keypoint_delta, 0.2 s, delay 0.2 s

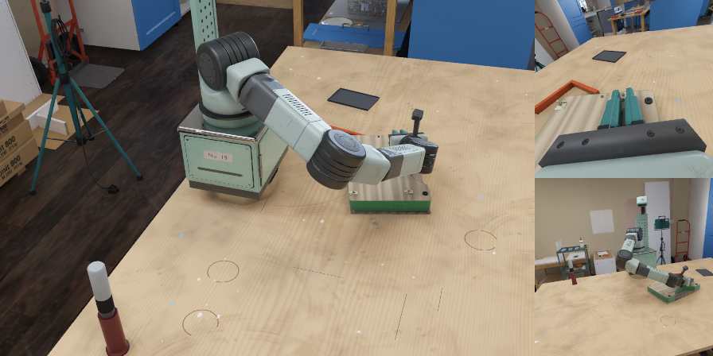R 330 923 1465, -6 31 95, 100 0 6, 11. Camera 1749, -3 58 81, 100 5 0

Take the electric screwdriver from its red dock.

R468435463511536488520532485
